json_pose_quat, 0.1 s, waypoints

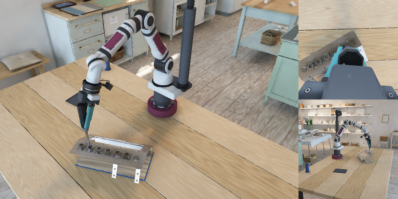R 505 23 235, 36 -4 -93, -12 -99 0, 28. Camera 838 678 850, -59 -55 -59, -68 73 0
{"arm": {"position": [0.505, 0.023, 0.235], "rotation": [0.010, 0.981, -0.059, 0.182], "gripper": 0.028}}

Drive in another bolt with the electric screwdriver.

{"arm": {"position": [0.505, 0.022, 0.230], "rotation": [0.000, 0.981, -0.059, 0.184], "gripper": 0.000}}
